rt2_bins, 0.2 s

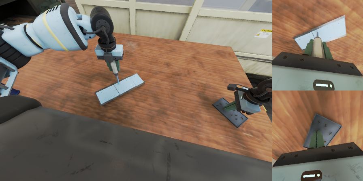R 477 -429 787, 0 0 -100, 98 -18 0, 2. L 513 205 910, 0 0 -100, 17 -99 0, 30. Base. Camera 194 15 1257, 51 12 -85, 22 -97 0

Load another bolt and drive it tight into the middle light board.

0 128 128 128 128 128 128 255 128 128 127 128 128 128 221 128 128 128
